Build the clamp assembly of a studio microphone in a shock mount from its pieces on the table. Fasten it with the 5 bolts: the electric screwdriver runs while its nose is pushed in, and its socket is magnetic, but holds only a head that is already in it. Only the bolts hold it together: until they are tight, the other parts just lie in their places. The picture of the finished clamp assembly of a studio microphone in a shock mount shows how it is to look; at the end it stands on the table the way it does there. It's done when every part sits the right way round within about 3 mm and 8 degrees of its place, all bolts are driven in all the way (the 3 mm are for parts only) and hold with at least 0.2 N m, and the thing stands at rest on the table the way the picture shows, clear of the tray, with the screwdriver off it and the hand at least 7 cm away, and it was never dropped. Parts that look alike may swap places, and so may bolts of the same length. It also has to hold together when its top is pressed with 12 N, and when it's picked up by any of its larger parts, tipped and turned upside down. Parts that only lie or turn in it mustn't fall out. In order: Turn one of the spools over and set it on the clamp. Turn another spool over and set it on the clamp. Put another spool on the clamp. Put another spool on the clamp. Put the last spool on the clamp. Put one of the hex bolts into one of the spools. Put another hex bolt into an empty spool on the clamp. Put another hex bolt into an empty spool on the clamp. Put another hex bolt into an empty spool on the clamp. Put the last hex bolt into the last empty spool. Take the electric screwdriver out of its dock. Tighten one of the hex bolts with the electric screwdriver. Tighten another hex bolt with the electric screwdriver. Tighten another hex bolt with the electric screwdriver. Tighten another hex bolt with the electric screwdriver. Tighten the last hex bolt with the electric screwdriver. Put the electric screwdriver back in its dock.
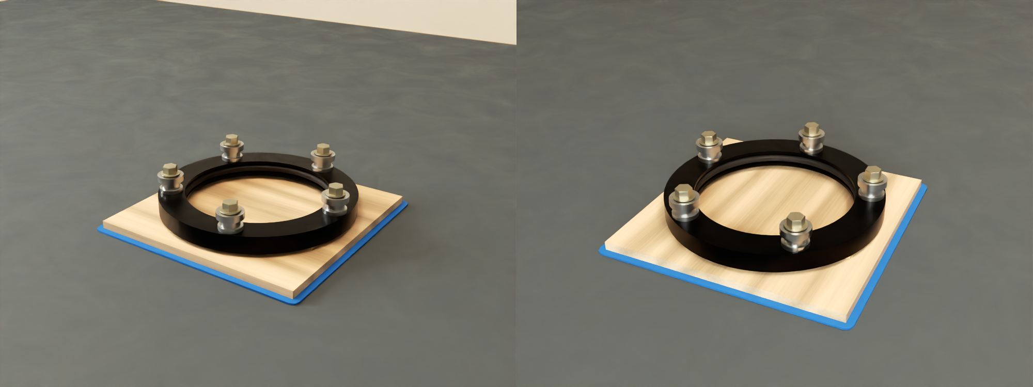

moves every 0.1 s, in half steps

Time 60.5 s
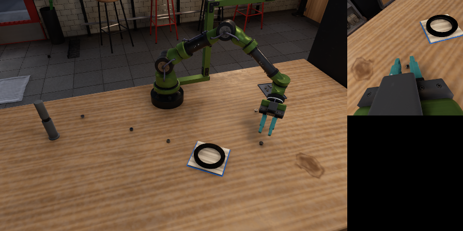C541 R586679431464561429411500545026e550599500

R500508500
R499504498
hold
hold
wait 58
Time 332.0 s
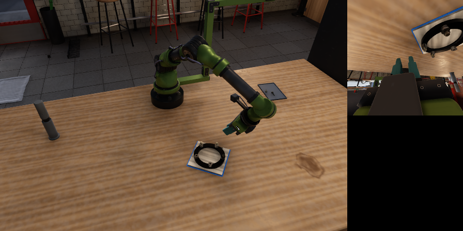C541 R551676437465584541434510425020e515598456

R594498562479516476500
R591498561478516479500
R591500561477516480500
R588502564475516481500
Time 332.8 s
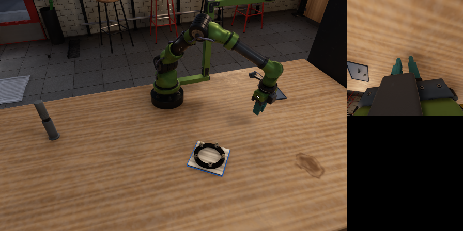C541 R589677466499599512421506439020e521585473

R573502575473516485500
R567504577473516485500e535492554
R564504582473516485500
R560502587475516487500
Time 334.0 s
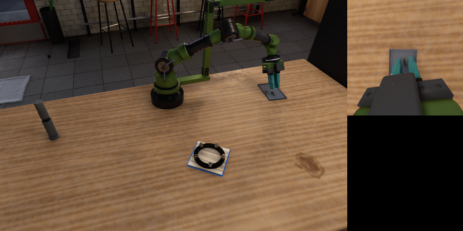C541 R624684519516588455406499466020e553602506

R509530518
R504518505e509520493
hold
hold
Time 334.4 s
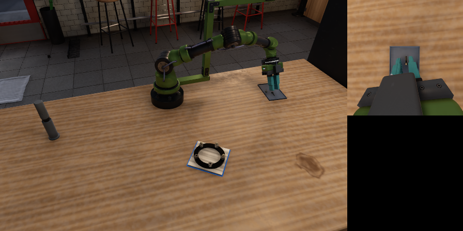C541 R624687520516587454406500466020e556608505

hold
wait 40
R500504500
R500514500502502499500
R500524500
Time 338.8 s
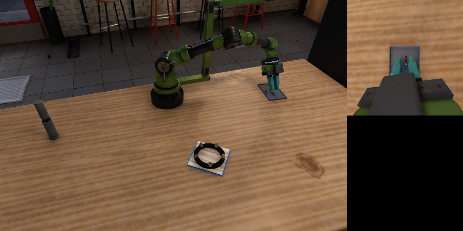C541 R624688520517587454406500466020e556609505

R500526500
R500522500500500500487
R500512500
hold
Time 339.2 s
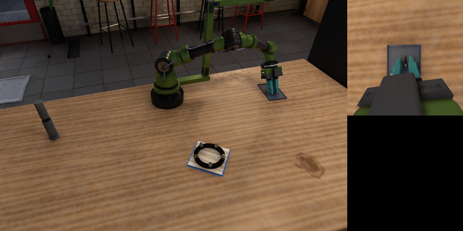C541 R624692520516588455406500467020e557611505

R500502500
hold
hold
R500502500500500500496
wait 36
R499496498
R499482498
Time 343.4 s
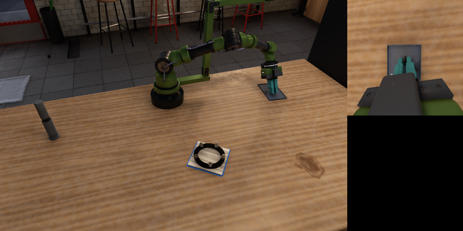C541 R624692520517587454406501467010e557611505

R497466492
R493456478504496502500e482472471
R488456459510490503500
R481464436516482505500
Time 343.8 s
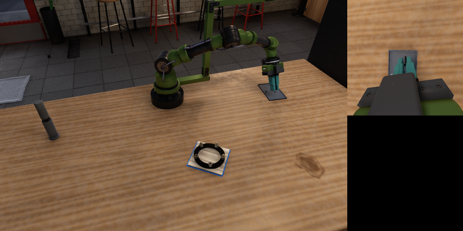C541 R623684515517589458407501463010e553605498

R474476421522478508500
R469482418523474510500
R466486420523474510500e439488405
R464486421524474512500
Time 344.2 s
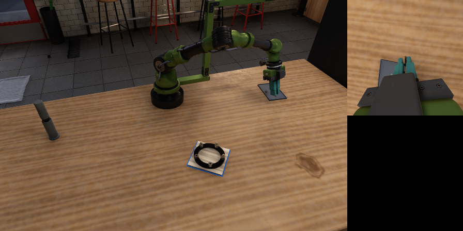C541 R617680500518595474414502449010e541599478

R460490422524474514500
R455494423523472513500
R451498421521472514500
R447498422521472517500
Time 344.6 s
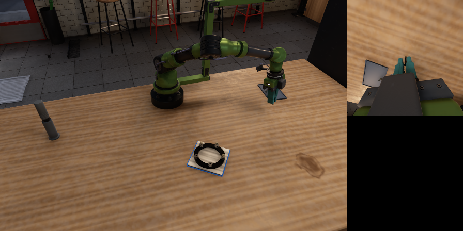C541 R608678483512599494426505433010e529600463

R444496425519472518500e458518456
R441496427519474518500
R438496430518474519500
R436496434516472521500
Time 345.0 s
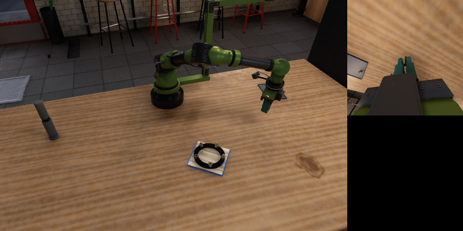C541 R596677467498600509440507421010e520603455

R435496436516472521500
R432496439514472522500e489510489
R429496438513472523500
R426498438513472523500
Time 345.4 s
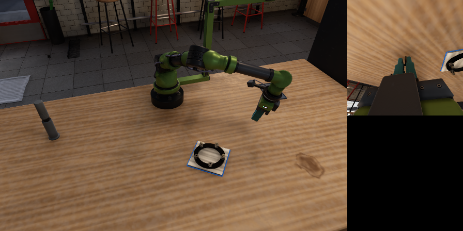C541 R579676451477596519458508410010e517604453

R426496438511472524500
R425496439510472525500
R425494439508472527500
R426494438507472525500
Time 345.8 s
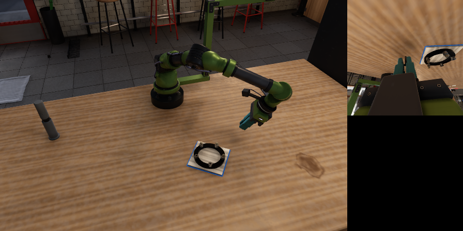C541 R563675438456588520475510404010e518604453

R430494436505472526500e510504503
R433494433504470528500
R433496430502470526500
R432498429502472526500
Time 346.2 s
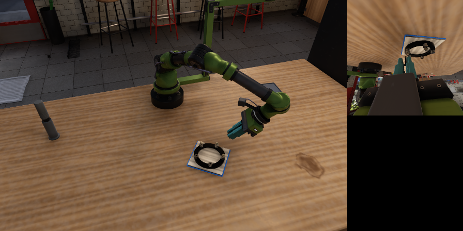C541 R548674424437577512494510401010e521605454

R432502426500472526500
R438506424498472527500
R443512427497474522500
R452522438497482515500e494526482
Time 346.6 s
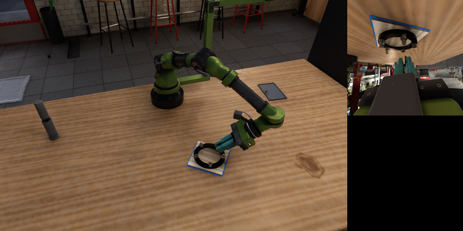C541 R534675408423564498511510401010e523608454

R466530456497490510500
R483532478
R495528494
R500516500
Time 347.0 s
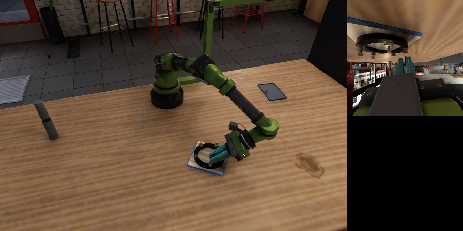C541 R529681402420560494515510402010e522613450

hold
hold
hold
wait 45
R502502499
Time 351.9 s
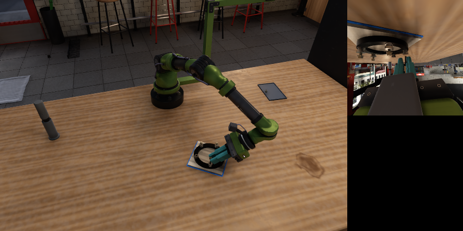C541 R530682402420560494515510402010e522613450

R502504499
R502506499
hold
R500504500
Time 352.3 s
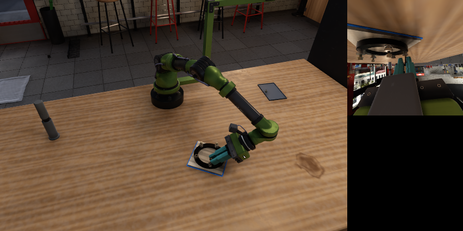C541 R530683402420560494515510402010e522614450

hold
R500504500
hold
R500504500
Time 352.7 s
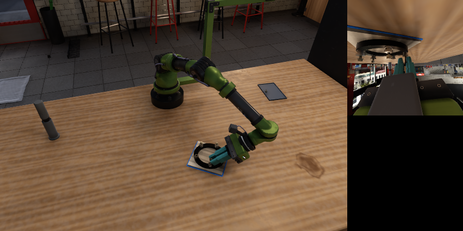C541 R530684401420560494515510402010e522615450

hold
R500506500
R500508500
R500510500
R500500500500500500500
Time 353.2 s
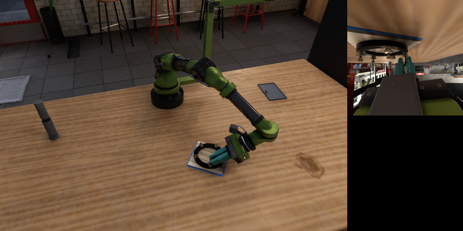C541 R530684401420559494515510402010e523615450

hold
hold
hold
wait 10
R500498500
